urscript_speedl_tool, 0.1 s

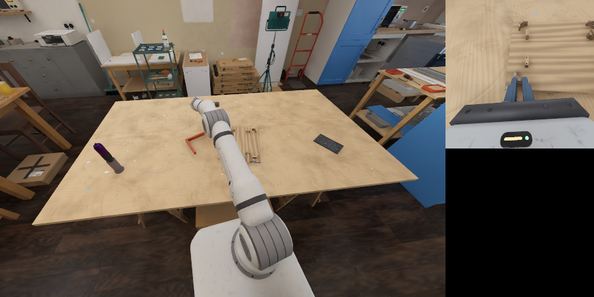R 7 636 780, 70 71 -1, 0 -2 -100, 10. Base. Head -14 48. Camera 675, 0 74 67, 100 0 0

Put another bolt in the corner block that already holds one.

speedl(in_tool([0.001, -0.003, -0.001, 0.00, 0.00, 0.00]), a=5)
rq_move(206)
set_base([0.000, 0.000, 0.00])
set_head([0.00, 0.00])
